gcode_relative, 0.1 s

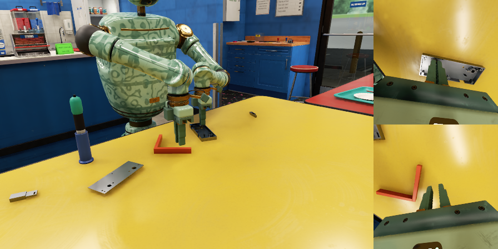R 605 -205 75, 0 0 -100, 97 -26 0, 16. L 444 50 31, 0 0 -100, 90 -43 -1, 2. Base. Camera 1205 -682 411, -72 61 -35, 65 76 -3

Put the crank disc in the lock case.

T2 G91 G1 X-0.2 Y-0.3 Z-2.1 A-0.1 B-0.1 C0.2 S0.0
